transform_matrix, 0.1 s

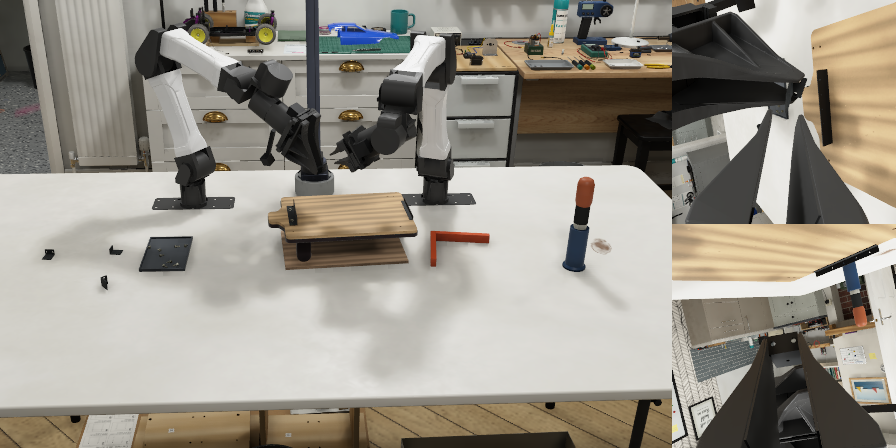R 268 -3 176, 46 74 -50, -83 55 5, 20. L 289 42 209, -30 -79 -53, 27 46 -85, 17. Camera 1876 -40 835, -90 5 -44, 5 100 0
right matrix: -0.309 -0.832 0.460 0.268 -0.392 0.552 0.736 -0.003 -0.866 0.047 -0.497 0.176; gripper: 0.020
left matrix: -0.916 0.267 -0.299 0.289 0.394 0.462 -0.795 0.042 -0.075 -0.846 -0.528 0.209; gripper: 0.017

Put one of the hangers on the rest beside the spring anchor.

right gripper: 0.018
left matrix: -0.916 0.268 -0.298 0.290 0.394 0.462 -0.794 0.042 -0.075 -0.845 -0.529 0.209
